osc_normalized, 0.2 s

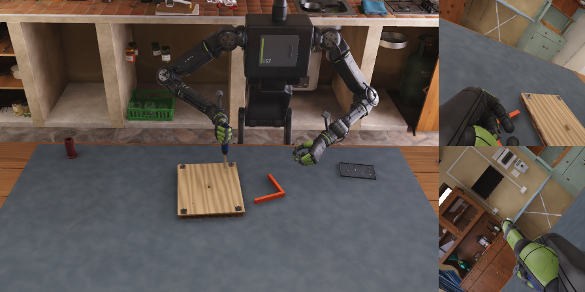R 460 -180 248, 64 77 4, 76 -64 8, 0, tips 65 95 80, 22 46 73, 5 45 74, -12 42 73, -29 45 71. L 457 42 140, -9 -91 -40, -99 6 8, 0, tips 18 -37 107, 19 -58 108, 6 -44 74, -10 -40 66, -22 -39 59. Base. Camera 1916 -252 1201, -82 0 -57, 0 100 1

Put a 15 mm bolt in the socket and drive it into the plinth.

[-0.001, -0.003, -0.012, 0.000, 0.000, 0.000, 1.00, 0.000, 0.000, 0.000, 0.000, 0.000, 0.000, 0.000, 0.000, 0.000, 0.000, 0.000, 0.000, 0.000, 0.000, 0.000, 0.000, 0.000, 0.000, 0.000, 0.000, 0.000, 1.00, 0.000, 0.000, 0.000, 0.000, 0.000, 0.000, 0.000, 0.000, 0.000, 0.000, 0.000, 0.000, 0.000, 0.000, 0.000, 0.000, 0.000, 0.000]
